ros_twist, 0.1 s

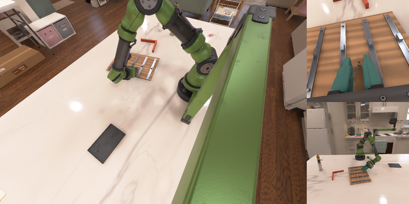R 374 35 33, 17 -82 -55, -98 -21 0, 22. Camera 12 442 530, 24 -44 -87, -88 -48 0

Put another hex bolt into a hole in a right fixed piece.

twist: {linear: {x: -0.004, y: 0.025, z: -0.003}, angular: {x: -0.68, y: -0.14, z: -0.01}}
gripper: {position: 0.022}
